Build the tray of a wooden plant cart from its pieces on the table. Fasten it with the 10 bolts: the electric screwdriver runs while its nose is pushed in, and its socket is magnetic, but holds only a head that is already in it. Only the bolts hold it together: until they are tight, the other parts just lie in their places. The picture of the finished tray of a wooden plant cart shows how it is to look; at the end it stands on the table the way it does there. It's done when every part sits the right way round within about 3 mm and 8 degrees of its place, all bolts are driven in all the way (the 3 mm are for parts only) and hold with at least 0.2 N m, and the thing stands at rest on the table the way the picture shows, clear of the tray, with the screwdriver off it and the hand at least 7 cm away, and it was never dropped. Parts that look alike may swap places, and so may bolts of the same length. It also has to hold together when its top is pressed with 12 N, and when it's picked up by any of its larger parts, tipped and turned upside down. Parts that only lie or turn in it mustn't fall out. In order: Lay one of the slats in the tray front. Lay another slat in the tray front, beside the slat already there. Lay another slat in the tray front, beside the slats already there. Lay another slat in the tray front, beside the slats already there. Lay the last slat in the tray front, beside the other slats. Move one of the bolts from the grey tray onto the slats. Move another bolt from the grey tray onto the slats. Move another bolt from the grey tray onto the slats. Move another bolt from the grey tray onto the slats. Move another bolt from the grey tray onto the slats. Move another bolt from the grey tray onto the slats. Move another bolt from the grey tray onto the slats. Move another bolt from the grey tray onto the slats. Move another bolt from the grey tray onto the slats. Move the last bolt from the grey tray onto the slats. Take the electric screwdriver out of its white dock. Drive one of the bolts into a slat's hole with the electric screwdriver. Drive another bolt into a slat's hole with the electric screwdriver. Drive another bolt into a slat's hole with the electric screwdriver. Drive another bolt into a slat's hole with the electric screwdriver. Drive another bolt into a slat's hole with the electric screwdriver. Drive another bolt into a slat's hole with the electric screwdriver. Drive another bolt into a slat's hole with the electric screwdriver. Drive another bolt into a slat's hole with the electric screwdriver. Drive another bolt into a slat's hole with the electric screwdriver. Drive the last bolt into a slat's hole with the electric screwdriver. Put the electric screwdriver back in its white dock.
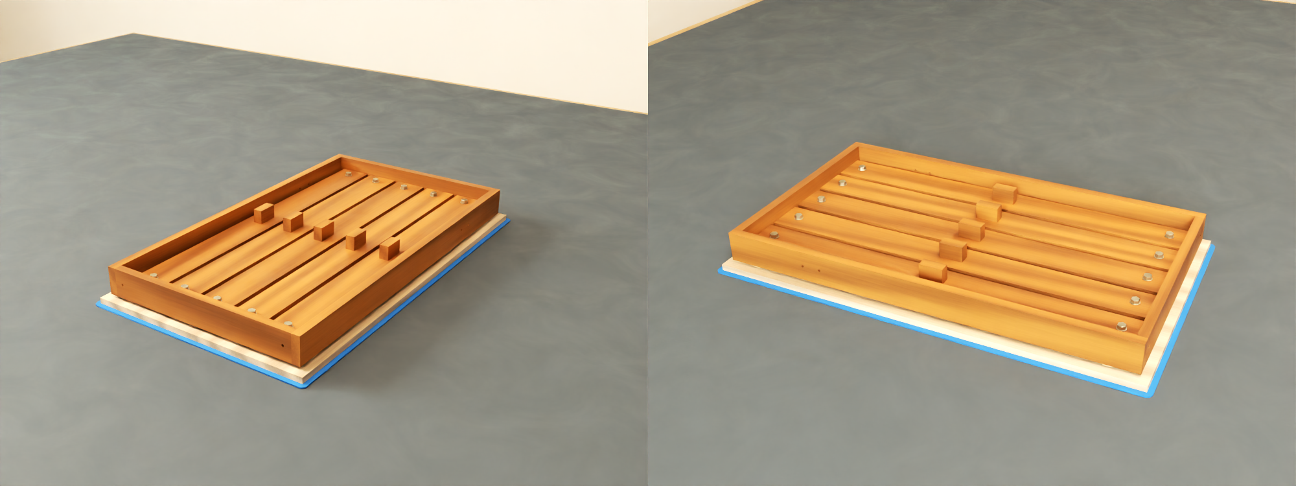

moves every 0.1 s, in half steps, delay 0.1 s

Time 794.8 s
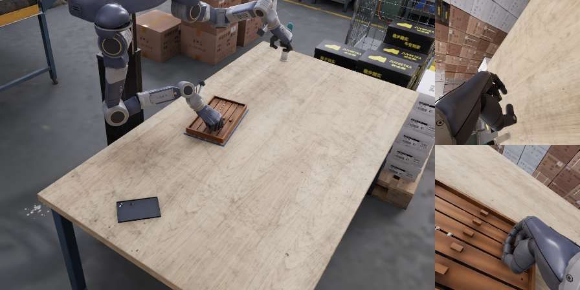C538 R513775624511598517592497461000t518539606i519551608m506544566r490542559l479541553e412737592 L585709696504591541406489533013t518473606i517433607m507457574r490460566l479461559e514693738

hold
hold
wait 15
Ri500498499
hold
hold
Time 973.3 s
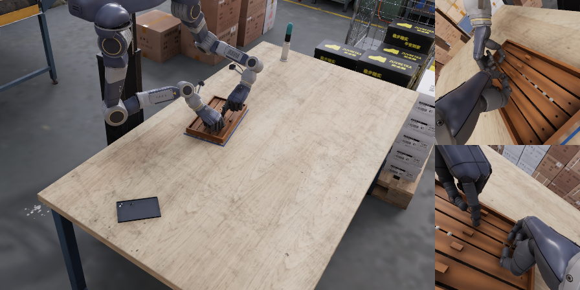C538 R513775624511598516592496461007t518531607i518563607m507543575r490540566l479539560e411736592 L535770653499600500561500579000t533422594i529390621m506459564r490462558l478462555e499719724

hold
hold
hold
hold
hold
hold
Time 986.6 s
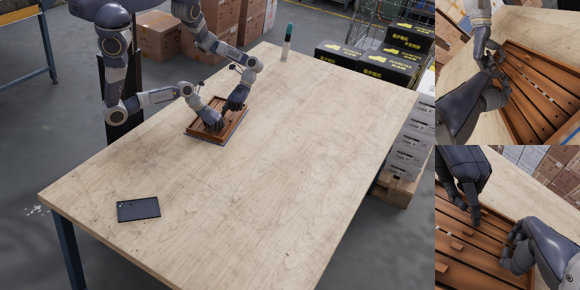C538 R513775624511598516592496461007t518531607i518563607m507543575r490540566l479539560e411736592 L535770653499600500561500579000t533422594i529390621m506459564r490462558l478462555e499719724

hold
hold
hold
hold
hold
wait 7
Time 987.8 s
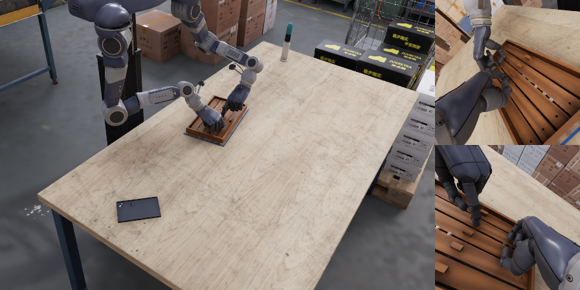C538 R513775624511598516592496461007t518531607i518563607m507543575r490540566l479539560e411736592 L535770653499600500561500579000t533422594i529390621m506459564r490462558l478462555e499719724

hold
hold
hold
hold
hold
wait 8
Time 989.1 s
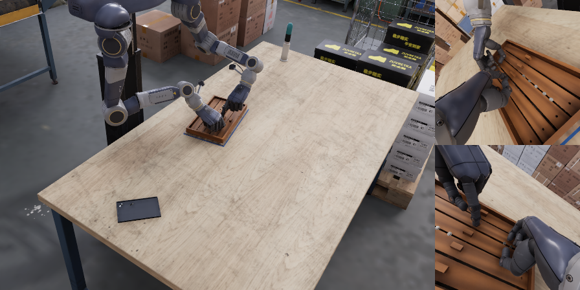C538 R513775624511598516592496461007t518531607i518563607m507543575r490540566l479539560e411736592 L535770653499600500561500579000t533422594i529390621m506459564r490462558l478462555e499719724

hold
hold
hold
hold
hold
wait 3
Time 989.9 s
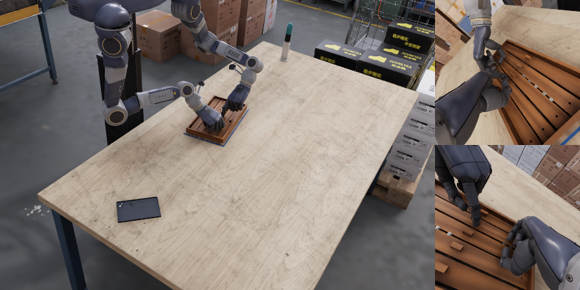C538 R513775624511598516592496461007t518531607i518563607m507543575r490540566l479539560e411736592 L535770653499600500561500579000t533422594i529390621m506459564r490462558l478462555e499719724

hold
hold
hold
hold
hold
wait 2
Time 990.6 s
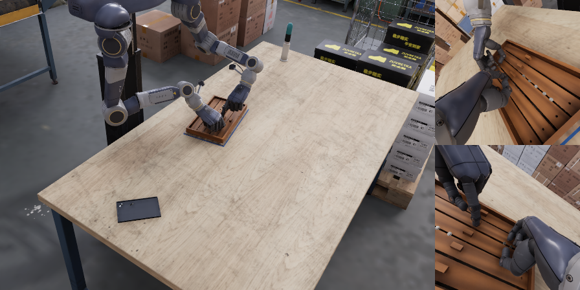C538 R513775624511598516592496461007t518531607i518563607m507543575r490540566l479539560e411736592 L535770653499600500561500579000t533422594i529390621m506459564r490462558l478462555e499719724

hold
hold
hold
hold
hold
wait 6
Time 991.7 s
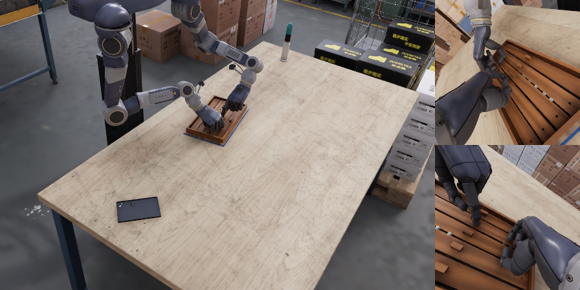C538 R513775624511598516592496461007t518531607i518563607m507543575r490540566l479539560e411736592 L535770653499600500561500579000t533422594i529390621m506459564r490462558l478462555e499719724

hold
hold
hold
hold
hold
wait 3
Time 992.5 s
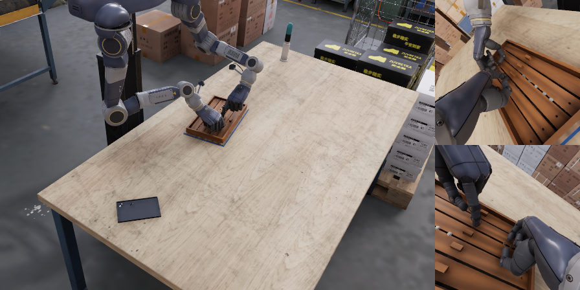C538 R513775624511598516592496461007t518531607i518563607m507543575r490540566l479539560e411736592 L535770653499600500561500579000t533422594i529390621m506459564r490462558l478462555e499719724

hold
hold
hold
hold
hold
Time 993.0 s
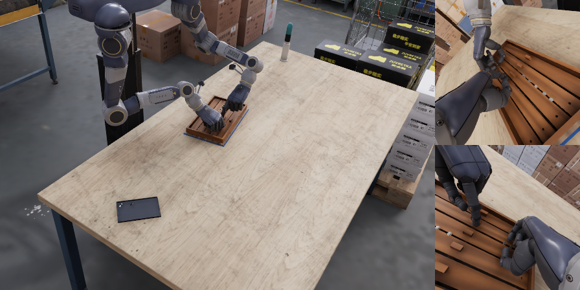C538 R513775624511598516592496461007t518531607i518563607m507543575r490540566l479539560e411736592 L535770653499600500561500579000t533422594i529390621m506459564r490462558l478462555e499719724

hold
hold
hold
hold
hold
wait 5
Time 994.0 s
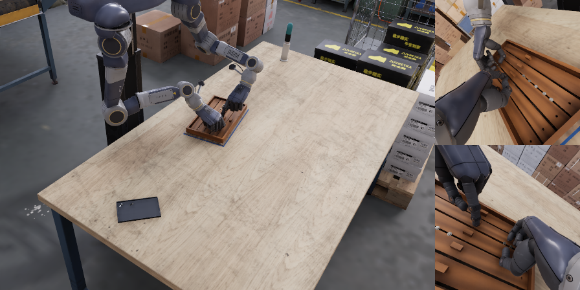C538 R513775624511598516592496461007t518531607i518563607m507543575r490540566l479539560e411736592 L535770653499600500561500579000t533422594i529390621m506459564r490462558l478462555e499719724

hold
hold
hold
hold
hold
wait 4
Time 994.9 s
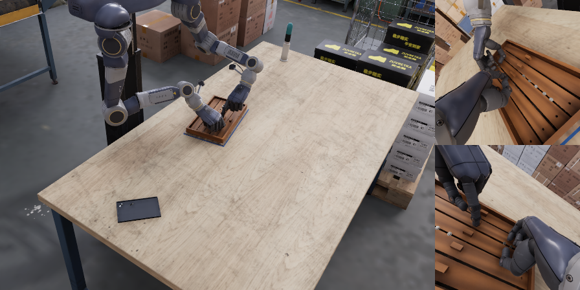C538 R513775624511598516592496461007t518531607i518563607m507543575r490540566l479539560e411736592 L535770653499600500561500579000t533422594i529390621m506459564r490462558l478462555e499719724

hold
hold
hold
hold
hold
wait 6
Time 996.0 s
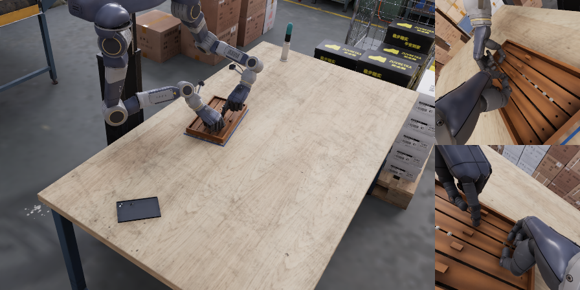C538 R513775624511598516592496461007t518531607i518563607m507543575r490540566l479539560e411736592 L535770653499600500561500579000t533422594i529390621m506459564r490462558l478462555e499719724

hold
hold
hold
hold
hold
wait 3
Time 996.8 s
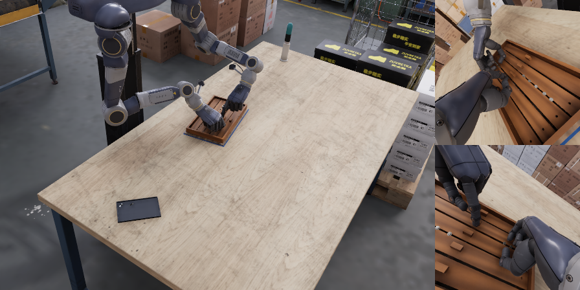C538 R513775624511598516592496461007t518531607i518563607m507543575r490540566l479539560e411736592 L535770653499600500561500579000t533422594i529390621m506459564r490462558l478462555e499719724

hold
hold
hold
hold
hold
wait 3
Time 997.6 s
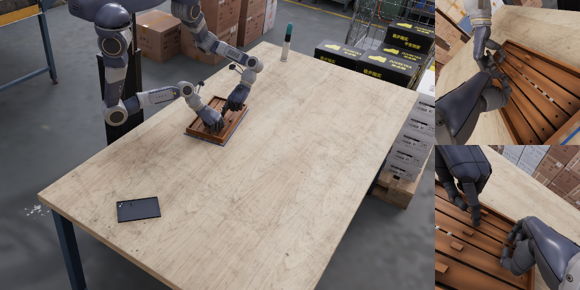C538 R513775624511598516592496461007t518531607i518563607m507543575r490540566l479539560e411736592 L535770653499600500561500579000t533422594i529390621m506459564r490462558l478462555e499719724

hold
hold
L499498498
hold
hold
hold
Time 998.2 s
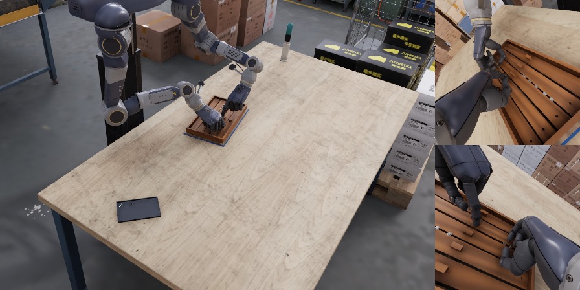C538 R513775624511598516592496461007t518531607i518563607m507543575r490540566l479539560e411736592 L535770653499600500561500579000t533422594i529390621m506459564r490462558l478462555e500719724

L498498497
hold
hold
hold
hold
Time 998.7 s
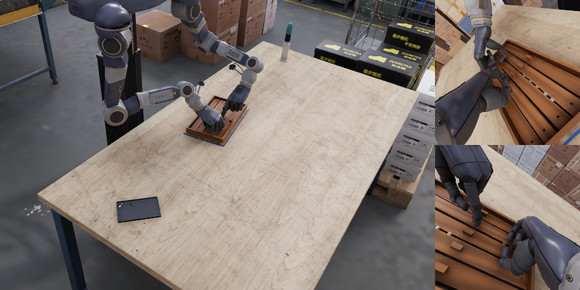C538 R513775624511598516592496461007t518531607i518563607m507543575r490540566l479539560e411736592 L535770652500600500561500579000t533422594i529390621m506459564r490462558l478462555e500719724

hold
hold
hold
hold
hold
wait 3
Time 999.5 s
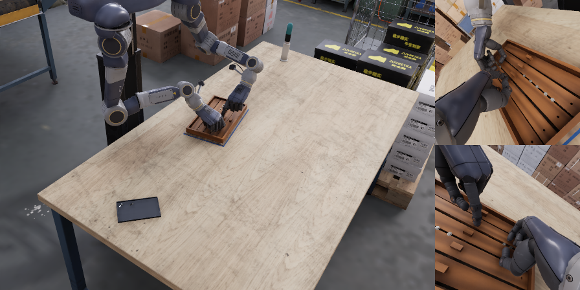C538 R513775624511598516592496461007t518531607i518563607m507543575r490540566l479539560e411736592 L535770652499600500561500579000t533422594i529390621m506459564r490462558l478462555e500719724

hold
hold
hold
hold
hold
hold
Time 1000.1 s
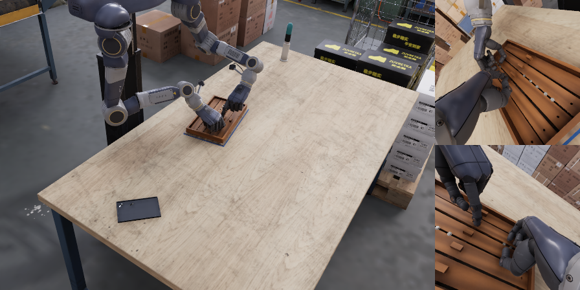C538 R513775624511598516592496461007t518531607i518563607m507543575r490540566l479539560e411736592 L535770652499600500561500579000t533422594i529390621m506459564r490462558l478462555e500719724

hold
hold
hold
hold
hold
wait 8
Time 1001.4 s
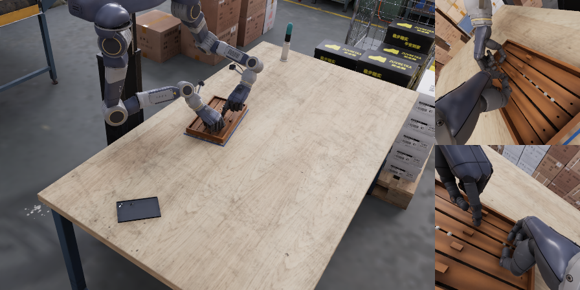C538 R513775624511598516592496461007t518531607i518563607m507543575r490540566l479539560e411736592 L535770652500600500561500579000t533422594i529390621m506459564r490462558l478462555e500719724

hold
hold
hold
hold
hold
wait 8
